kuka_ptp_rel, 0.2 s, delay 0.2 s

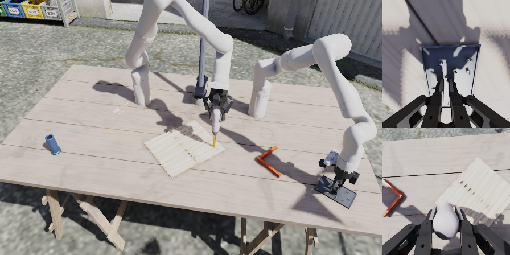R joints 56 32 -16 86 33 60 91, 367 119 210, 35 -1 -94, -6 -100 -1, 35. L joints -31 51 4 82 -3 42 159, 543 654 29, 5 7 -100, -83 56 0, 8. Camera 1323 159 1017, -72 -12 -68, -16 99 0

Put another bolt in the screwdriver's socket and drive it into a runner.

R: GRIP(25.4)
L: GRIP(9.0)
